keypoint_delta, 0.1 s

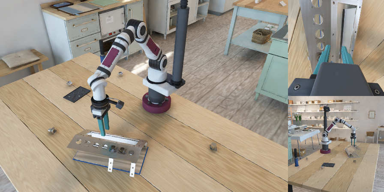R -169 695 703, 1 100 -1, 31 0 95, 29. Camera 850, 0 59 81, 100 0 0

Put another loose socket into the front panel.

R470504549489501488511499516
